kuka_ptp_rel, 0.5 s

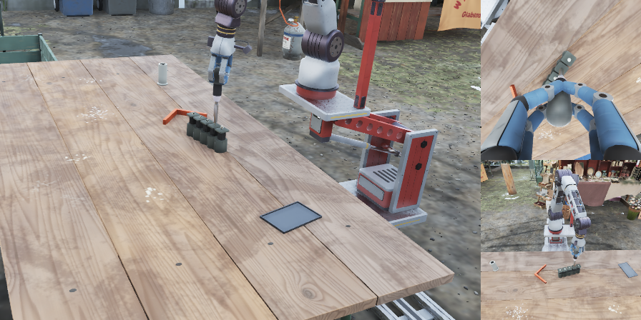R joints -20 22 104 -7 52 -27, 803 155 1001, 7 -7 -99, 64 77 -1, 0, tips 21 -2 141, 18 8 142, -18 9 144, -18 -13 146. Torso joints 380. Base. Camera 1535 1700 1544, -43 -79 -44, -89 44 7

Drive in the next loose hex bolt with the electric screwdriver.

PTP_REL {A1 0.14, A2 -0.01, A3 -0.14, A4 0.02, A5 0.14, A6 -0.17}
